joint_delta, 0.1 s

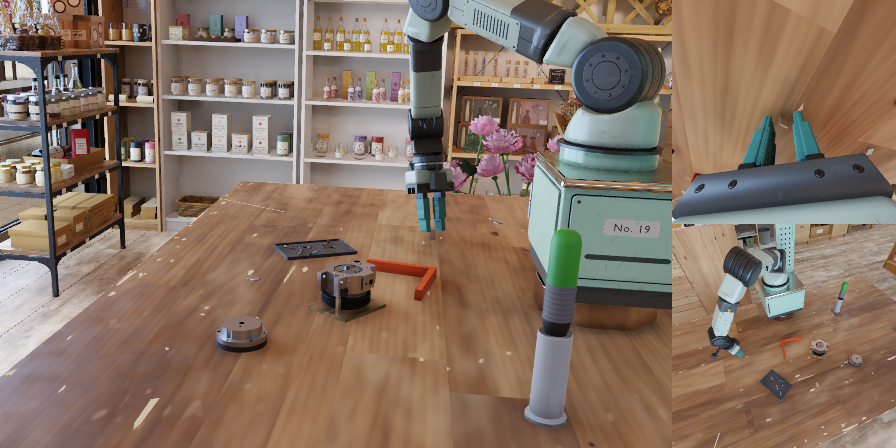R joints 32 63 -28 102 -138 -42 -28, 263 -359 30, -13 21 -97, -85 -53 0, 26. Camera 312 1167 430, 10 -96 -26, -99 -11 3

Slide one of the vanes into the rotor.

R495487512521479540428500
